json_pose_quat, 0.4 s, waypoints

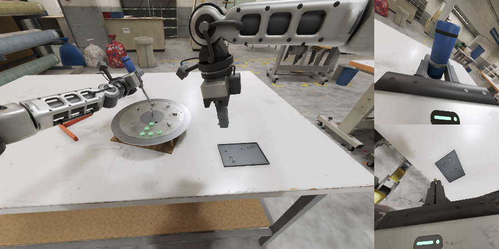R 416 -120 171, -10 -25 -96, 93 -38 0, 2. L 772 162 173, 97 -25 -1, -23 -90 37, 34. Base. Head -4 38. Camera 127 -6 395, 78 -6 -62, -7 -100 0
{"right": {"position": [0.416, -0.120, 0.171], "rotation": [0.074, 0.822, 0.554, -0.113], "gripper": 0.002}, "left": {"position": [0.772, 0.162, 0.173], "rotation": [0.219, 0.709, 0.043, 0.669], "gripper": 0.034}, "base": [0.000, 0.000, 0.000], "head": [-0.072, 0.665]}

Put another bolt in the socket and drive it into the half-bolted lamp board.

{"right": {"position": [0.415, -0.120, 0.172], "rotation": [0.075, 0.822, 0.554, -0.112], "gripper": 0.000}, "left": {"position": [0.756, 0.154, 0.212], "rotation": [0.245, 0.708, 0.063, 0.659], "gripper": 0.000}}
